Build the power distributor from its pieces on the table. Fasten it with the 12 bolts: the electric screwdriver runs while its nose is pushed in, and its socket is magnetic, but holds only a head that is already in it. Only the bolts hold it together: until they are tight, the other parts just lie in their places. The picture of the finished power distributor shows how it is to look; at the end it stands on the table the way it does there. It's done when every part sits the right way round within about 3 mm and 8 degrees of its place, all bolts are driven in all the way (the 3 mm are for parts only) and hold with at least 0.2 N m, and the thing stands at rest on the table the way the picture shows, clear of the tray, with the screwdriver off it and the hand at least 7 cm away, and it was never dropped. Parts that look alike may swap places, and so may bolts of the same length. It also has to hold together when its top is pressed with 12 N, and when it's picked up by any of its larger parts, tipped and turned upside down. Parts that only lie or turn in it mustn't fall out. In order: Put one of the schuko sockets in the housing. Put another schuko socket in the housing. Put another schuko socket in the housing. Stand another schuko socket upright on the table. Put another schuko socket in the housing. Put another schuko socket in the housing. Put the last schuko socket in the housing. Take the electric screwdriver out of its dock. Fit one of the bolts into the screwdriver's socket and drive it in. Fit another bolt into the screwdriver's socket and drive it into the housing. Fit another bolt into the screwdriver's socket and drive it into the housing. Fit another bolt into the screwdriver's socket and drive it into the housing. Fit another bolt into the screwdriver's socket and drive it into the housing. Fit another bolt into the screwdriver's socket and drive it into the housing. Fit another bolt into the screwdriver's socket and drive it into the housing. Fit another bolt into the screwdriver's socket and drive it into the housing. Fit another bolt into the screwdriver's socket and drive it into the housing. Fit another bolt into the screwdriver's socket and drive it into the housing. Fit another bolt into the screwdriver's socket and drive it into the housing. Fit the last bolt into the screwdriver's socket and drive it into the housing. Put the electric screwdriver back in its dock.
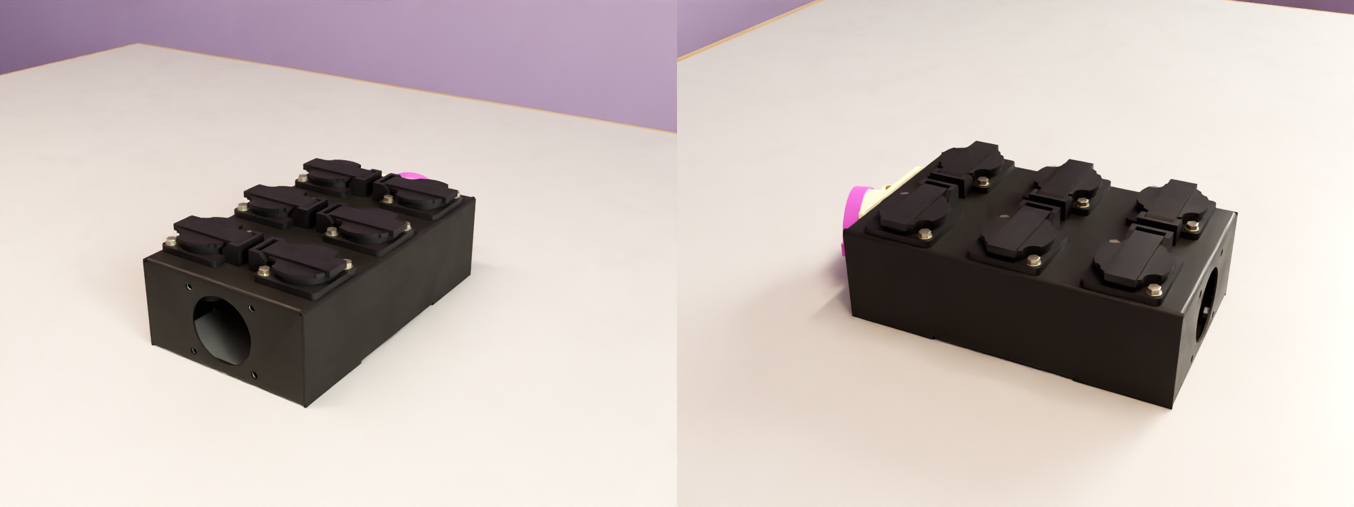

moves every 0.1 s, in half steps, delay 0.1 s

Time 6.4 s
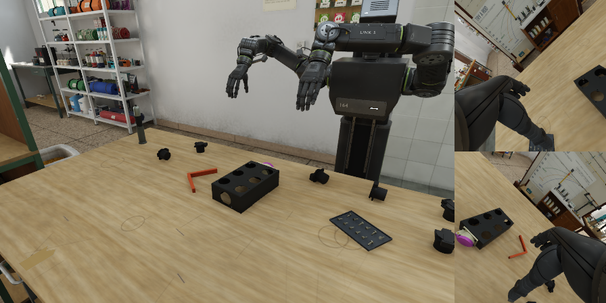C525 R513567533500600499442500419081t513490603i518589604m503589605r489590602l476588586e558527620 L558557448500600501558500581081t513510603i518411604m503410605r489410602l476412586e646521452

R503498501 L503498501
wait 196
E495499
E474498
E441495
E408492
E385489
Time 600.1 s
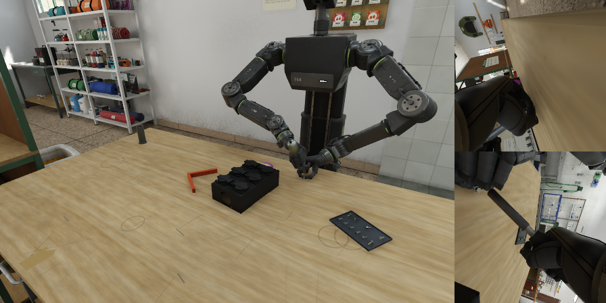C525 R557622463472562426592495461000t531555585i516528563m505526563r493522560l482522559e505574561 L572646485451553431581500442000t514466590i516455592m506462553r491464547l482465543e658571470

hold
hold
hold
hold
hold
Rt497503498
hold
hold
hold
hold
hold
hold
hold
hold
hold
Rt498504498
hold
Rl500511479
hold
hold
hold
hold
hold
hold
Rl499510479
hold
hold
hold
hold
Rt498505498
hold
hold
hold
hold
hold
hold
hold
hold
Rt498505496
hold
hold
hold
hold
Rt498504498
hold
hold
hold
hold
hold
Rr499514481
hold
hold
hold
Rt497504498
hold
Rr498514482
hold
hold
Rt498503498
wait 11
Rt498504498
hold
hold
hold
Lt502494496
hold
hold
hold
hold
hold
hold
hold
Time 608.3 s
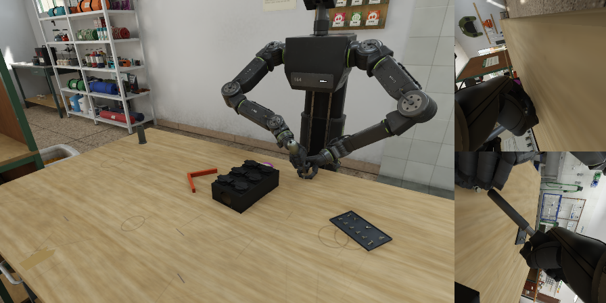C525 R557622463472562426592495461000t531555586i516528563m505526563r493523560l482522559e505574561 L572646485451553431581500442000t515466590i516455592m506462553r491464547l482465543e658571470

hold
hold
hold
hold
hold
Rt497505498
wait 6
Lt501494497
Rt498505497
hold
hold
hold
Rr498514483
hold
hold
hold
Rt498505496
R502498503498500501500
R507494510492500509500
R514488515486500518500l500511479
R517484522479500526500e511534522
R518480524476502528500
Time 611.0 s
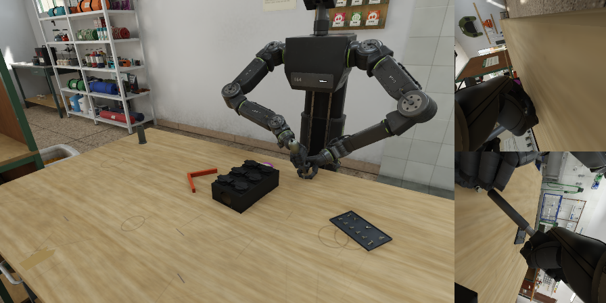C525 R559621465468554422592500461000t531555585i516528563m505526563r493523560l483523559e506578563 L572646485451553431581500442000t515466590i516455592m506462553r491464547l482465543e658571470

R518482524475502526500t497504498
R516486521478502524500
R512490516483502518500 L501498502
R510492513488502511500
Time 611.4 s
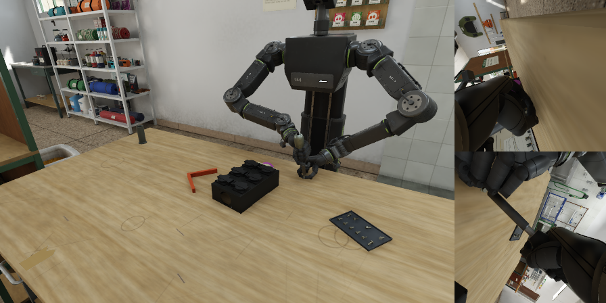C525 R561618468460538417591508460000t530555585i516528563m505526563r493523560l483523559e509584568 L572646485451553431581500442000t515466590i516455592m506462553r491464547l482465543e658571470

R506496508l499510479
R505498506
Rt498503498r499514482
hold
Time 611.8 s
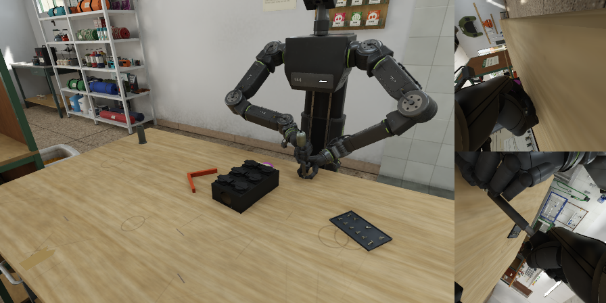C525 R562618469459535416591509459000t530555585i516528563m505526563r493523560l482522559e510586569 L572646485451553431581500442000t515466590i516455592m506462553r491464547l482465543e659571470

R501500504t498503499
hold
Rr498514482
hold
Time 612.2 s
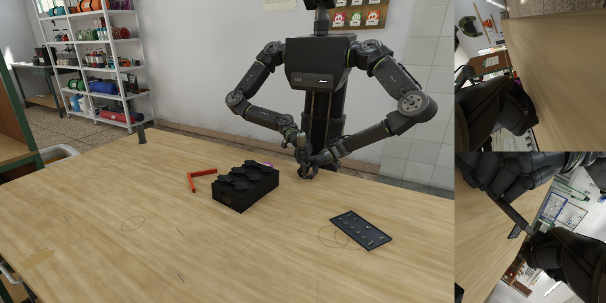C525 R562618469459535416591509459000t531555586i516528563m505526563r493523560l483523559e510586569 L572646485451553431581500442000t515466590i516455592m506462553r491464547l482465543e659571470

hold
hold
hold
hold
hold
hold
hold
Rt498504497
hold
hold
hold
hold
hold
hold
Rt498504499
hold
hold
hold
hold
hold
Rt497505497
hold
hold
hold
hold
hold
hold
hold
hold
Rt498505497
hold
hold
hold
hold
Rt497505496
hold
hold
hold
Rt498504498
hold
Rl499511480
hold
Rt498503498
hold
hold
hold
hold
hold
hold
Rt498503499
hold
Rl499510479
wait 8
Rt497504498
hold
hold
hold
hold
hold
hold
Rt498504498
hold
hold
hold
hold
Rl500511479
hold
hold
hold
R500498503
R498500501
R498502501t498505497
hold
R500502503r499514481
R501500504
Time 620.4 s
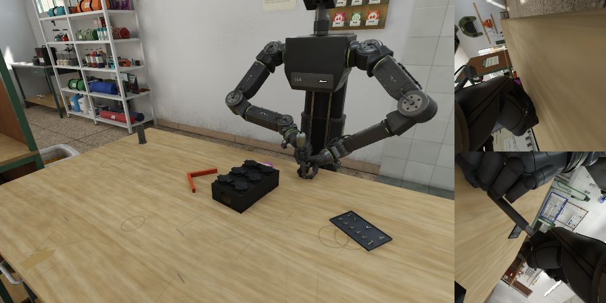C525 R562619469459535416591509459000t531555585i516528563m505526563r493522560l483523559e510586569 L572646485451553431581500442000t515466590i516455592m506462553r491464547l482465543e659571470

R501500504
R500500503l499510479
hold
R500502500
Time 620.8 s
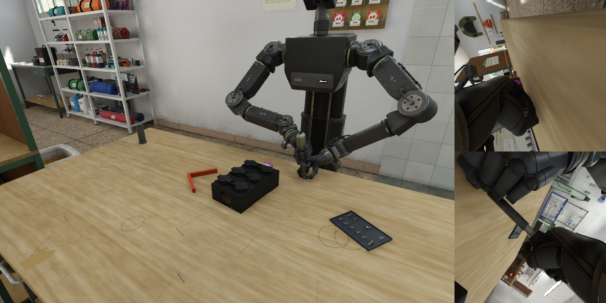C525 R562619469459535416591509459000t531555585i516528563m505526563r493522560l482523559e510586569 L572646485451553431581500442000t515466590i516455592m506462553r491464547l482465543e659571470

hold
R500504503r498514482
R500504503501500502500
hold
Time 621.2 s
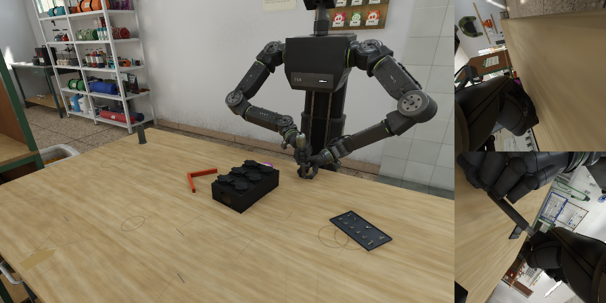C525 R562619469459536416591509459000t531555585i516528563m505526563r493522560l482523559e510586569 L572646485451553431581500442000t515466590i516455592m506462553r491464547l482465543e659571470

R501504502
hold
hold
R503502500
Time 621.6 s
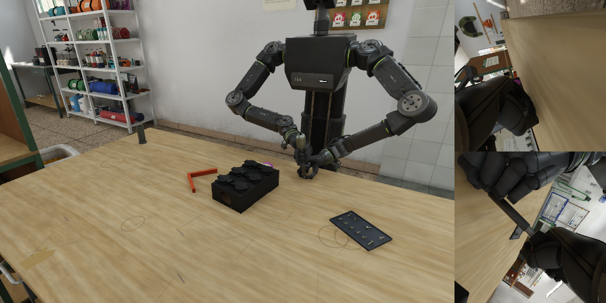C525 R562620469459536416591509459000t531555585i516528563m505526563r493522560l482523559e510586569 L572646485451553431581500442000t515466590i516455592m506462553r491464547l482465543e659571470

R504502502
R502500503
hold
R499500506t497504498
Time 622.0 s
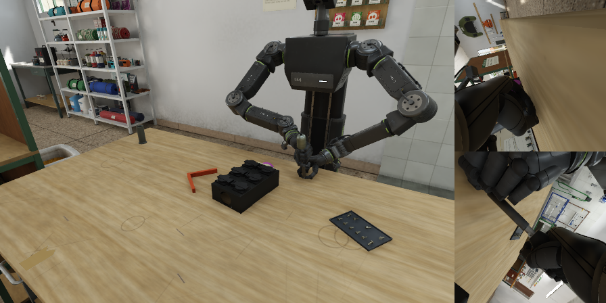C525 R562620468459536416591510459000t531555585i516528563m505526563r493522560l482523559e511586568 L572646485451553431581500442000t515466590i516455592m506462553r491464547l482465543e659571470

R498500504
hold
hold
Rl499510478
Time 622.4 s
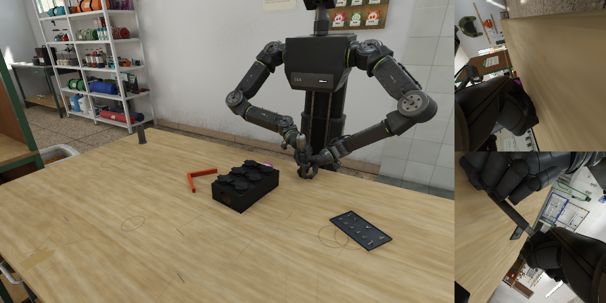C525 R562620469459536416591509459000t530555586i516528563m505526563r493522560l482522559e511586569 L572646485451553431581500442000t515466590i516455592m506462553r491464547l482465543e659571470

R500500500
R502500499
R503500500
hold
R501500504
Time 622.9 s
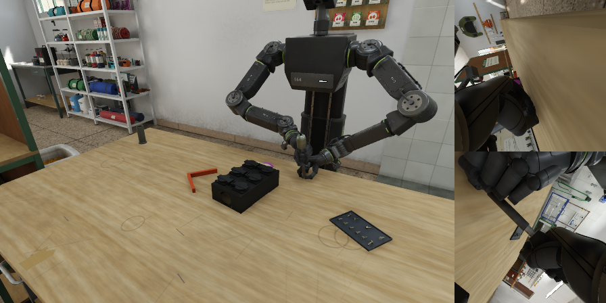C525 R562620468459537417591510459000t530555586i516528563m505526563r493522560l482522559e511586568 L572646485451553431581500442000t515466590i516455592m506462553r491464547l482465543e659571470

R499502506
hold
hold
R500502503
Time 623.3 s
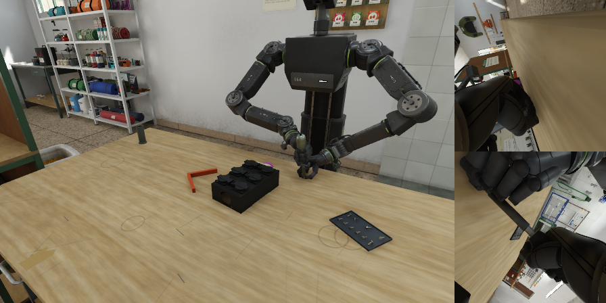C525 R562621469459536416591509459000t530555586i516528563m505526563r493522560l482522559e511586569 L572646485451553431581500442000t515466590i516455592m506462553r491464547l482465543e659571470

hold
R500500503l500511479
R501498504e499498498
R501496504t498504497
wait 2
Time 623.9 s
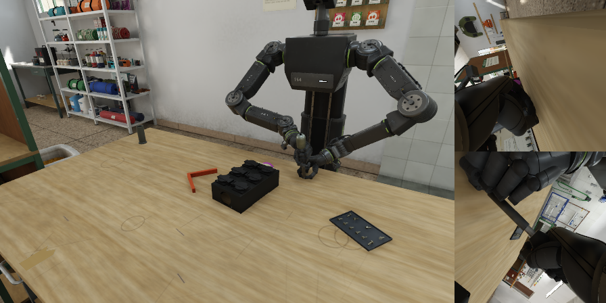C525 R562620469459536416591509459000t531555585i516528563m505526563r493522560l483522559e510586568 L572646485451553431581500442000t515466590i516455592m506462553r491464547l482465543e659571470

hold
Rt498503498
Rm499513485
Li501506496
Rt498503499
hold
Rm500512484
hold
hold
hold
hold
hold
Rm500512484
Rl499510479
hold
Ri502509483
Rt498504498r498514483 Lt500494497
hold
hold
hold
hold
hold
hold
Rr499514482
hold
hold
hold
hold
hold
Rm501512484
Rl500511479
hold
hold
hold
Rm500512483
Lt500495497
Ri501509483m499512483
hold
hold
Rl499510479
hold
hold
Ri502509483
Rm500512484
hold
Rr498514482
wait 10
Rt497504498
hold
hold
hold
hold
hold
hold
hold
hold
Rl500511480
hold
hold
hold
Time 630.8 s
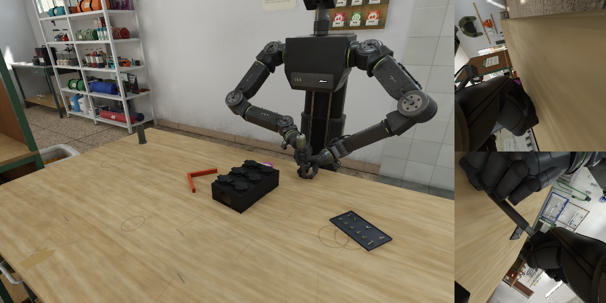C525 R562620469459536416591509459000t531555585i516528563m505526563r493523560l482522559e510586569 L572646485451553431581500442000t515467590i516454592m506462553r491464547l482465543e659571470

Rt498504497
hold
Rl499510479
Rt498504498
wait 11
Ri502509483
hold
hold
hold
hold
Rr499514482
hold
hold
Lt500497499i501503498
Lt500500501i500501500
Lt500501500i500499500
Lt500502500i500498500
Lt500503500i500498500
Rr498514482 Lt500502500
R501498504
Li500499500m500501504r500500501l500501501
Lt500503500i499496500m500500505r500502505l500502505
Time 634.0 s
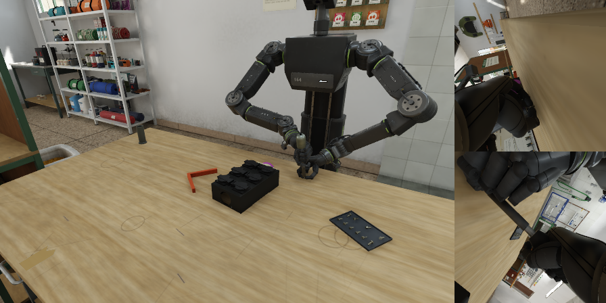C525 R562620469459536416591509459000t531555585i516528563m505526563r493522560l482522559e510586569 L572646485451553431581500442000t515469590i516453592m506463554r491464547l482465543e659571470

R500496503 Lm500500505r500501504l500501503
R500494503 L498500501t500503500m500500505r500502506
R498490501 Ll501500501
R499482498
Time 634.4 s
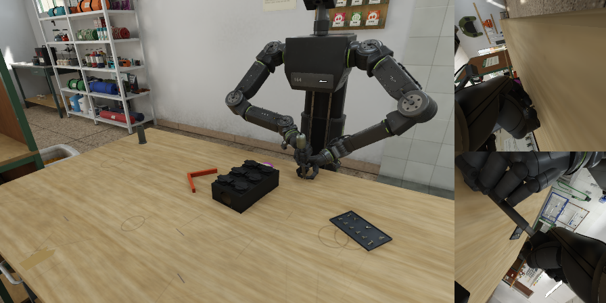C525 R562620469459536416591510459000t531555585i516528563m505526563r493522560l482523559e510586569 L572646485451553431581500442003t515472590i515449592m506463560r491466553l481466546e658571470

R498476497 Lm499500502r500500502l500500501
R494468492 L503488508l500500501
R486458485 L508470511l500500501
R476442481 L513458510503494498500l500500501
